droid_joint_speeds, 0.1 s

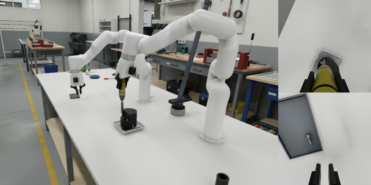R joints -45 28 13 107 -3 53 -97, 507 -611 826, -6 12 -99, -90 41 11, 14. L joints 42 -3 0 119 9 51 150, 426 -21 1021, 9 -24 -97, -92 -40 1, 37. Camera 908 894 1305, -52 -80 -30, -84 54 3

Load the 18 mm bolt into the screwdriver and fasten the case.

[-0.14, 0.07, 0.00, 0.03, -0.22, -0.41, -0.61, 0.84, 0.00, 0.00, 0.00, 0.00, 0.00, 0.00, 0.00, 1.00]
